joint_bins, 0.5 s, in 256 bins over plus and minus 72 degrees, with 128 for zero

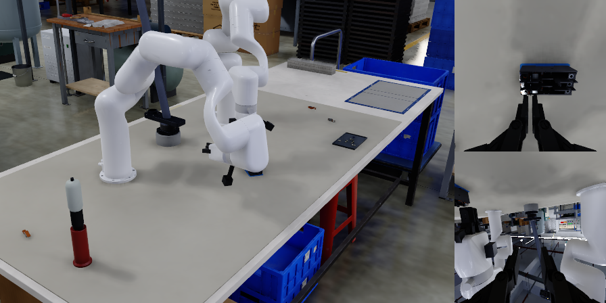R joints 19 39 -25 97 37 121 18, 395 -209 156, -84 46 -27, -50 -86 9, 33. L joints 38 13 9 130 -2 38 101, 372 -10 74, -1 0 -100, 79 -61 -1, 6. Camera 1234 -1352 788, -52 75 -41, 82 58 2

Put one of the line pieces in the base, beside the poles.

128 128 128 128 128 128 128 95 128 122 129 126 129 136 127 23
